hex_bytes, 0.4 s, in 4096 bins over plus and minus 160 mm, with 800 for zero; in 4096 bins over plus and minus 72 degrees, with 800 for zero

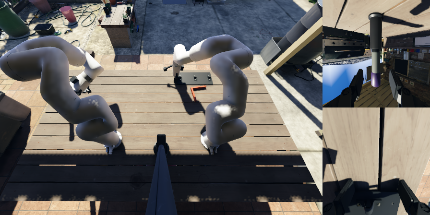R 124 772 712, -1 100 0, 0 0 100, 89. L -617 630 431, -72 26 -65, 67 0 -74, 56. Camera 788, 0 89 46, 100 0 0

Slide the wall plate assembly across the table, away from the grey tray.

69D7FA80B8008008000158008008018008008005E6
